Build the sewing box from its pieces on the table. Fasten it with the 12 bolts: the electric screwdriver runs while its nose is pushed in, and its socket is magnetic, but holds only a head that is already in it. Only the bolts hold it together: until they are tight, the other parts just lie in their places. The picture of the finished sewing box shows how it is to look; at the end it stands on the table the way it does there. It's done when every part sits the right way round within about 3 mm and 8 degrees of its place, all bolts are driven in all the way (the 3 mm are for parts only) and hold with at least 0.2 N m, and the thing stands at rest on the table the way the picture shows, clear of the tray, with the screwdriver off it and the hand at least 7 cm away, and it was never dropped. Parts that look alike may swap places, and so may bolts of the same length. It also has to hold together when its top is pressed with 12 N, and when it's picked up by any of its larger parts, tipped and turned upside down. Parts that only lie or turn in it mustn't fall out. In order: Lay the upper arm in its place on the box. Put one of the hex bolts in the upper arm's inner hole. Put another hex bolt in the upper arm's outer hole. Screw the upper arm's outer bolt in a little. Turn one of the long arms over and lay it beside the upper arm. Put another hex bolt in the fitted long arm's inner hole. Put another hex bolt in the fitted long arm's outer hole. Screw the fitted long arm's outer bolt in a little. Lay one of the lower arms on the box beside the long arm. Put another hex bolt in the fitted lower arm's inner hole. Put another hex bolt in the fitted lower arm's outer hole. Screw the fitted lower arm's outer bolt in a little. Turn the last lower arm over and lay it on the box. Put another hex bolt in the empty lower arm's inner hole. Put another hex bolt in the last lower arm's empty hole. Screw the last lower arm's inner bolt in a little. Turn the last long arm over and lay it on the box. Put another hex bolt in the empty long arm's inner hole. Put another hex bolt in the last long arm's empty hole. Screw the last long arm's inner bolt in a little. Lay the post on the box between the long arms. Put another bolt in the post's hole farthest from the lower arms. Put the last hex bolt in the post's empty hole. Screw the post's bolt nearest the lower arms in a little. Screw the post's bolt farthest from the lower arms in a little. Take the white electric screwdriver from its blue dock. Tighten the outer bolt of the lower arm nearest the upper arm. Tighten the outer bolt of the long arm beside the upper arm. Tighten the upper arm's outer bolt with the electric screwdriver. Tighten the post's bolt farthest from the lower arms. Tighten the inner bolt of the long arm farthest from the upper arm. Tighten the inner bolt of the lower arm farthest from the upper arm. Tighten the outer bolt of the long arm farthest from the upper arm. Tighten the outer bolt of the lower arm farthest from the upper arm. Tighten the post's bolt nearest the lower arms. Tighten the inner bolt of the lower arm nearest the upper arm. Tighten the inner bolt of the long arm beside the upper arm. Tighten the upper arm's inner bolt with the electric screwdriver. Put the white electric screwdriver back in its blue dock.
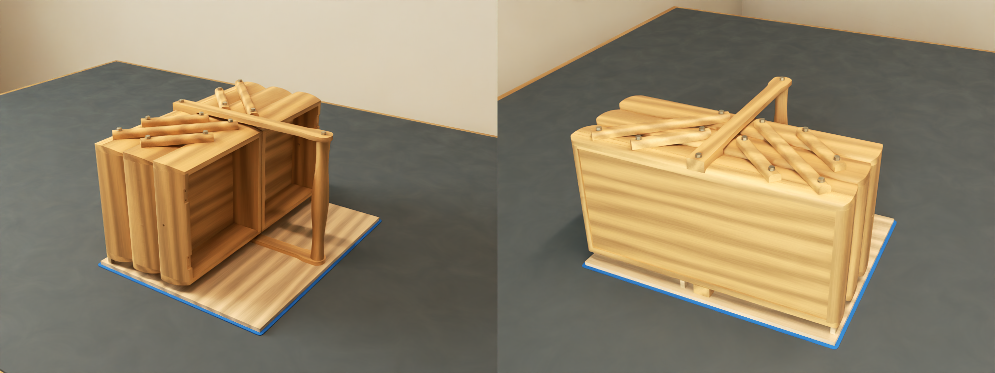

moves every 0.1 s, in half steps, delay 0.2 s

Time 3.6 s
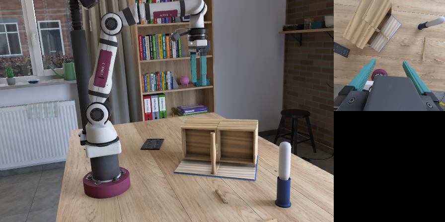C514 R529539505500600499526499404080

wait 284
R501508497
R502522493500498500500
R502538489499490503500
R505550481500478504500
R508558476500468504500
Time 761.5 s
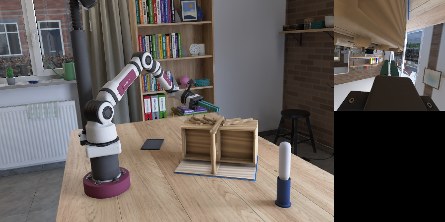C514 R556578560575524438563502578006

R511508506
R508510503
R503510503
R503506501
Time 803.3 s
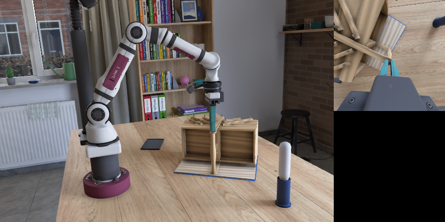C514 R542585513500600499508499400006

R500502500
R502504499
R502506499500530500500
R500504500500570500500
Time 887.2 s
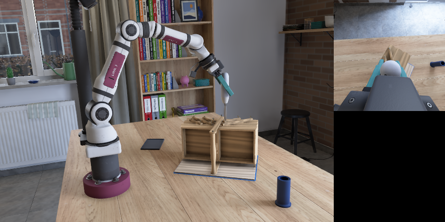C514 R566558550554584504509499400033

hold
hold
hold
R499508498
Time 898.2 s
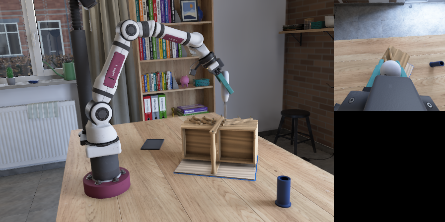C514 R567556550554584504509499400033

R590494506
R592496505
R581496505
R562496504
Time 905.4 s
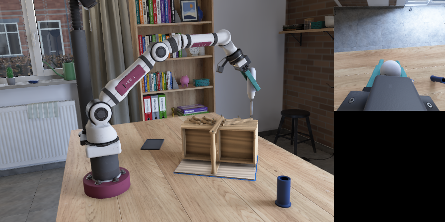C514 R594556552555584504509499400033

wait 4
R500500500
R500502500
R499502503
R499502503
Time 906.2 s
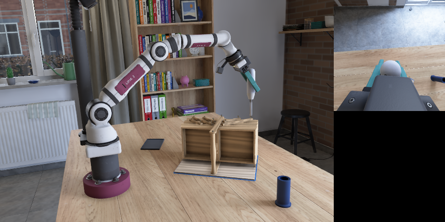C514 R594556552554584504509499400033

R498506501
R498508501
R498510501
R498510501
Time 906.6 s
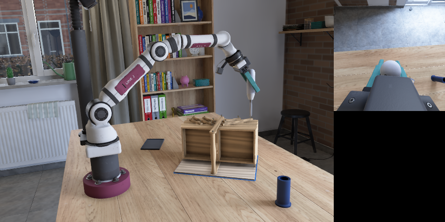C514 R593557552555584504509499400033

R498510501
R499508503
R499508503
R501510502
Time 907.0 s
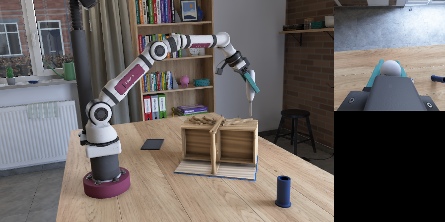C514 R593558552555584503509498400033

hold
R498510501
hold
hold
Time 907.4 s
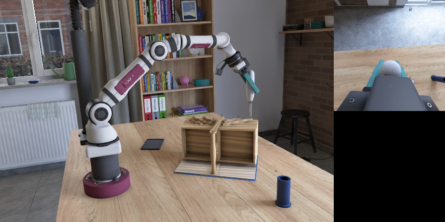C514 R593558552555584503509498400033

hold
hold
hold
hold
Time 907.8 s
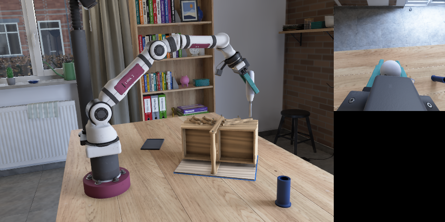C514 R593558552555583503509498400033

hold
hold
R500510500
hold
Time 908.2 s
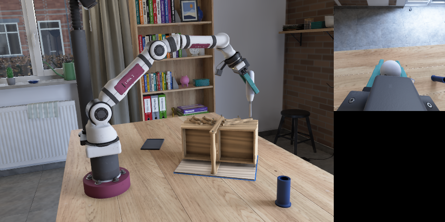C514 R593558552555583503509498400033

R501510502
R501510502
hold
hold
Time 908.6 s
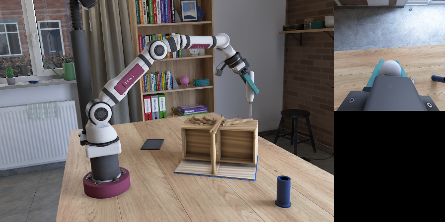C514 R593559552555584503509498400033

hold
hold
R500510500
hold
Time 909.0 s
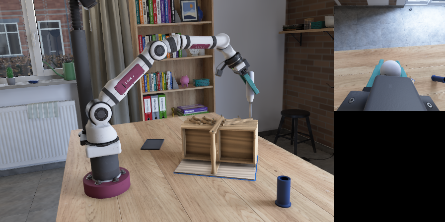C514 R593559552555584503509498400033

hold
hold
hold
hold
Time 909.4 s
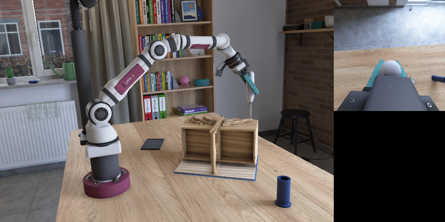C514 R593559552555584503509498400033

hold
hold
hold
R500510500
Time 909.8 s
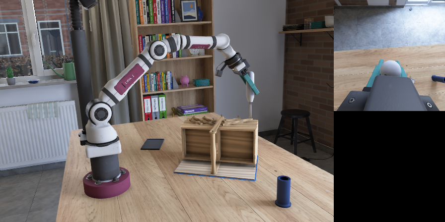C514 R593559552555584503509498400033

hold
hold
R501510502
hold
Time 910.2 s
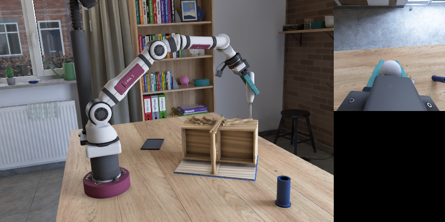C514 R593560552555584503509498400033

hold
R500510500
hold
hold
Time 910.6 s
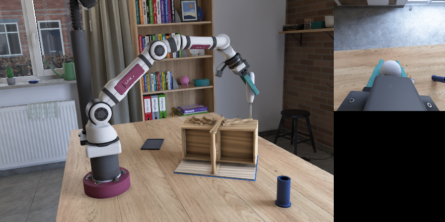C514 R593560552555584503509498400033

hold
hold
hold
hold
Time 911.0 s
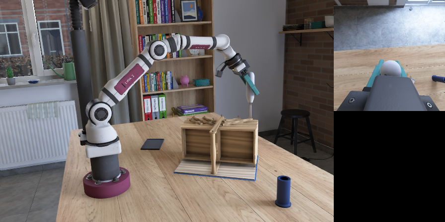C514 R593560552555584503509498400033

hold
hold
hold
hold
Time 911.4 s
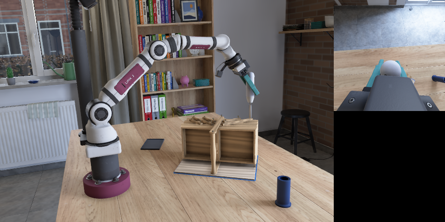C514 R593560552555584503509498400033

R501510502
hold
hold
hold
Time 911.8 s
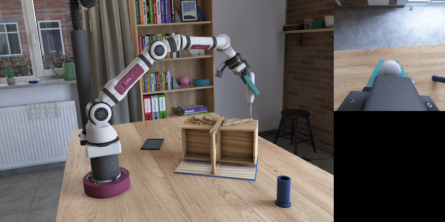C514 R593560552555584503509498400033

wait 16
R499502503
R499492503
R499484503
R499480503
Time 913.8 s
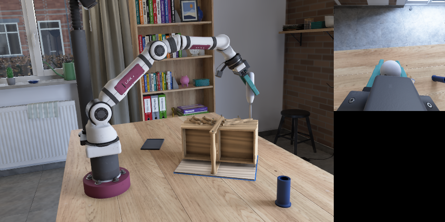C514 R593560552555584503509498400033

R485476506
R461480511
R446488515
R445500517
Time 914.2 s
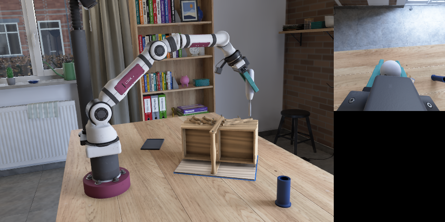C514 R592556553554584504509499400033

R458508512
R480508508
hold
hold
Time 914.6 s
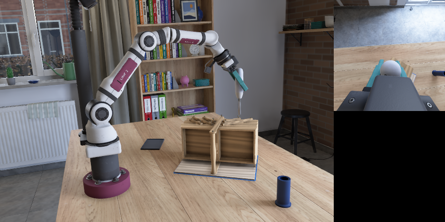C514 R582556556555583504509499400033

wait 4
R500500500
R500502500
R500502500
R501502502
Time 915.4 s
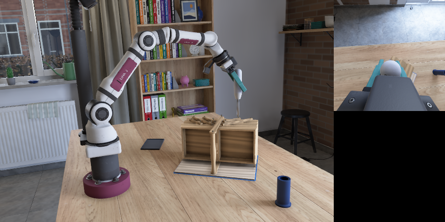C514 R581556556554584504509499400033

R501504502
R501506502
R502506499
R500506500
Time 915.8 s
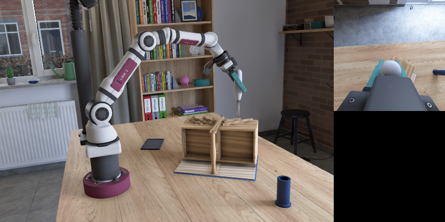C514 R581557557554584503509498400033

R500506500
hold
R502506499
hold
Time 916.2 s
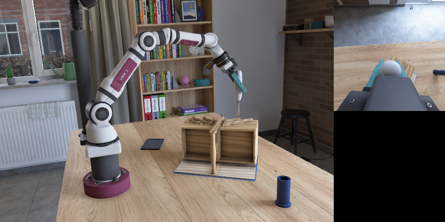C514 R581558557554584503509498400033

R501506497
R501508497
hold
hold
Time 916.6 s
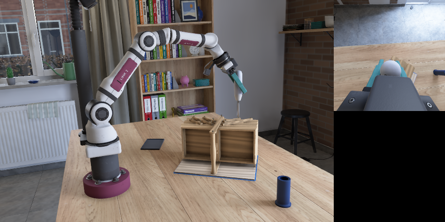C514 R581558557554584504509499400033

hold
hold
hold
hold
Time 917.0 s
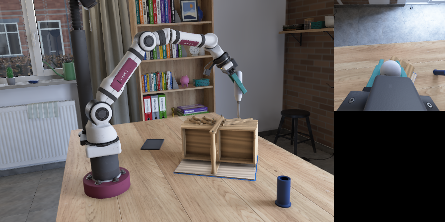C514 R581558556554584504509498400033

hold
hold
R501506502
R501508502
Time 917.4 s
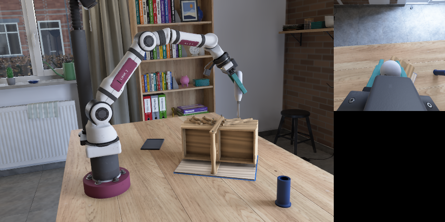C514 R581558556554584504509499400033

hold
R500508500
R500508500
R500508500
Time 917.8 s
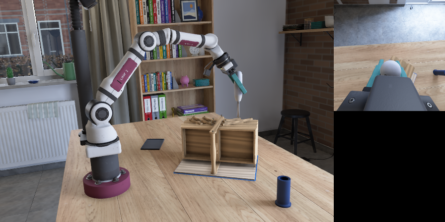C514 R581559556554584503509498400033

hold
hold
hold
hold
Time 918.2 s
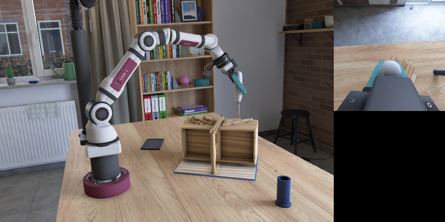C514 R581559556555584503509498400033

R500508500
hold
R500508500
hold
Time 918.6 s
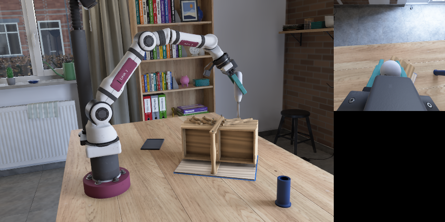C514 R581559556555584504509498400033

hold
R501508502
hold
hold
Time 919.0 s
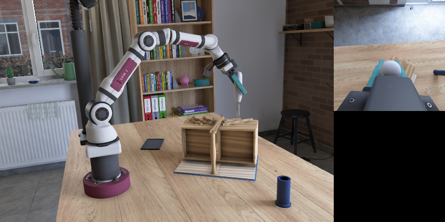C514 R581559556555584504509498400033

R501508502
hold
hold
R502508499
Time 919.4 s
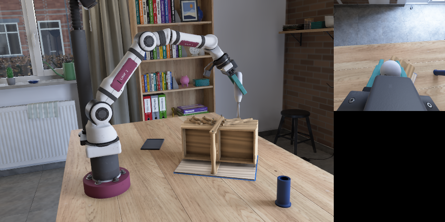C514 R581559556554584503509498400033

hold
hold
hold
hold
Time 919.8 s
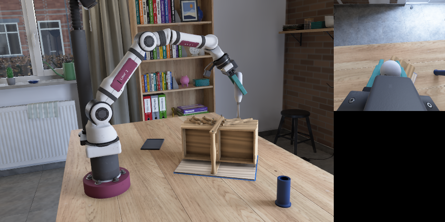C514 R581560556554584503509498400033

R500508500
hold
hold
hold
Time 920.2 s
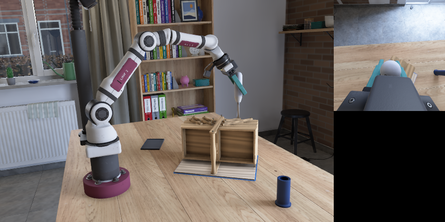C514 R581560556554584504509498400033

R500508500
hold
hold
hold
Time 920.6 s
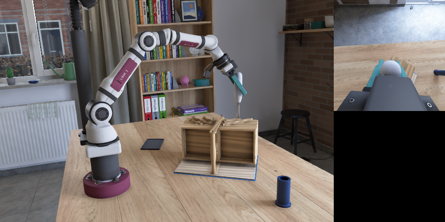C514 R581560556555584504509498400033

hold
hold
R500508500
hold
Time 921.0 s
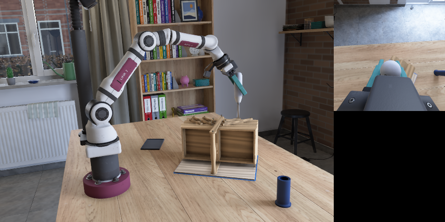C514 R581560556555584504509498400033

hold
R500508500
R500510500
hold
R501508502
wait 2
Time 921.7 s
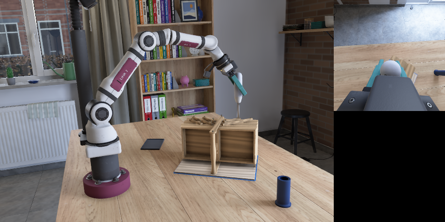C514 R581560556555584504509498400033

hold
hold
hold
hold
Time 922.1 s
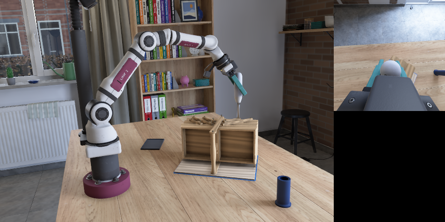C514 R581560556555584503509498400033

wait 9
R500502500
R501490502
R501482502
R501478502
R488476507
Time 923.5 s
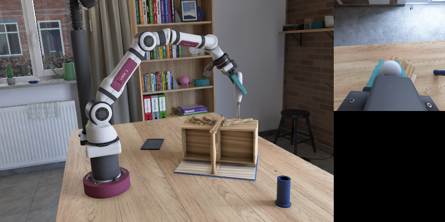C514 R581559556554584503509498400033

R467480515
R449484522
R436492527
R437500527
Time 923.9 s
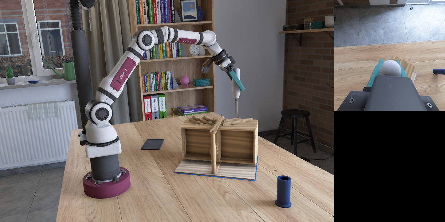C514 R578555558555584504509499400033

R450504522
R469506514
R486508508
R497506503
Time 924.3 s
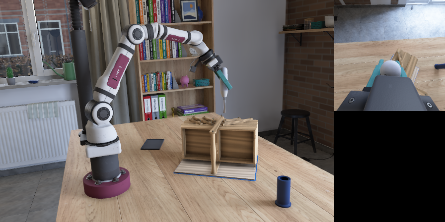C514 R567555563555583504509498400033

hold
hold
hold
hold
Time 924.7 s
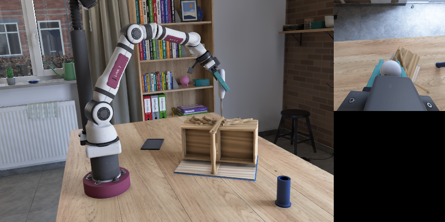C514 R565556564554584504509499400033

hold
R498500501
R498502501
R498504501
R500506500
R499506498
R499510498
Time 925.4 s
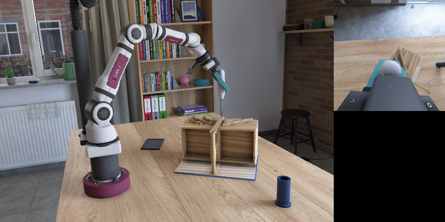C514 R565557564555584504509499400033

R499510498
R500510500
hold
hold
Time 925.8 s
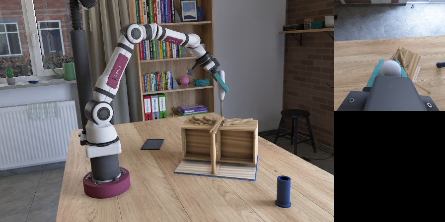C514 R565557564555584504509499400033

hold
R501508502
R502510499
hold
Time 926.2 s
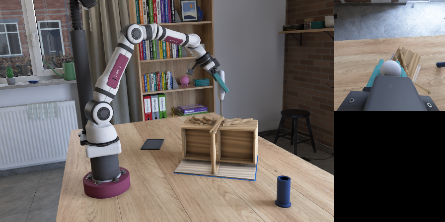C514 R565558564555584504509499400033

hold
hold
hold
R498510501
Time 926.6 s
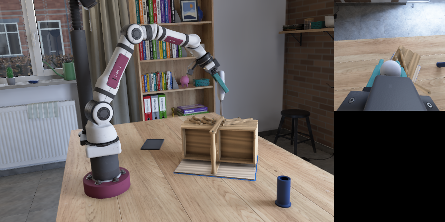C514 R564558564554584504509498400033

hold
hold
R500508500
hold
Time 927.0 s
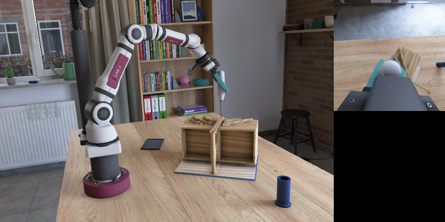C514 R565558564554584503509498400033

hold
R500508500
hold
R500508500
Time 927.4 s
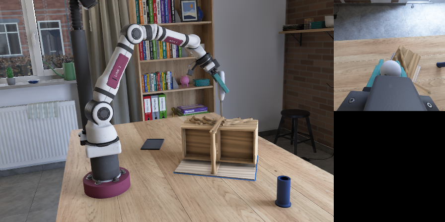C514 R565558564555584503509498400033

R500508500
R500508500
R500508500
hold
